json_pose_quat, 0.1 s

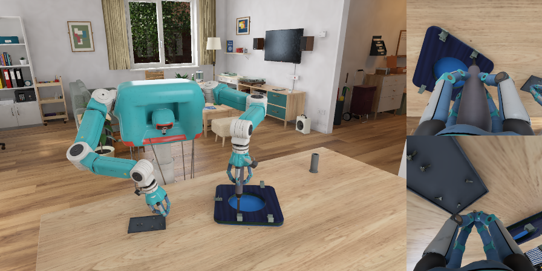R 469 -77 47, 0 35 -94, 2 94 35, 0, tips 0 -4 123, 4 0 123, 0 6 123, -6 0 124. L 560 209 188, -2 -1 -100, 82 -57 -1, 22, tips 0 17 122, 18 0 122, 0 -18 122, -17 0 122. Base. Camera 1446 -210 703, -91 28 -32, 30 95 -2
{"right": {"position": [0.469, -0.077, 0.047], "rotation": [0.003, -0.008, -0.984, -0.177], "gripper": 0.000, "thumb": [0.000, -0.004, 0.123], "index": [0.004, 0.000, 0.123], "middle": [0.000, 0.006, 0.123], "ring": [-0.006, 0.000, 0.124]}, "left": {"position": [0.560, 0.209, 0.188], "rotation": [0.001, -0.887, -0.461, 0.008], "gripper": 0.022, "thumb": [0.000, 0.017, 0.122], "index": [0.018, 0.000, 0.122], "middle": [0.000, -0.018, 0.122], "ring": [-0.017, 0.000, 0.122]}, "base": [0.000, 0.000, 0.000]}

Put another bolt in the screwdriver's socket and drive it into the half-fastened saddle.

{"right": {"position": [0.469, -0.062, 0.045], "rotation": [0.044, -0.192, -0.959, -0.206], "thumb": [0.000, 0.018, 0.106], "index": [-0.026, 0.000, 0.097], "middle": [0.000, -0.026, 0.097], "ring": [0.026, 0.000, 0.096]}, "left": {"position": [0.559, 0.209, 0.183], "rotation": [0.000, -0.887, -0.461, 0.010], "gripper": 0.007, "thumb": [-0.001, -0.013, 0.099], "index": [-0.023, -0.003, 0.084], "middle": [-0.002, 0.025, 0.080], "ring": [0.026, -0.003, 0.079]}}
